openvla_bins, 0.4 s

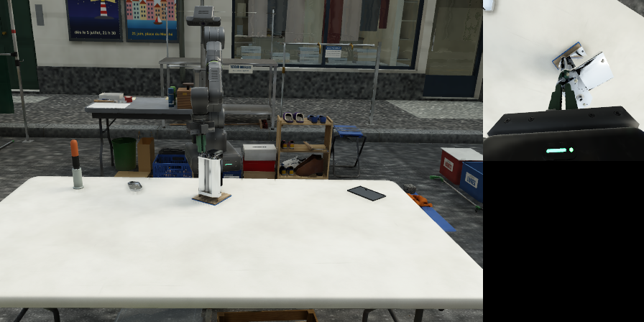R -170 -50 1865, 2 96 27, 88 -14 46, 6. Base. Camera 1518, 2 -95 -31

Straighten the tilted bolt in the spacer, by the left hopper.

128 131 129 128 128 128 9 128 128 128
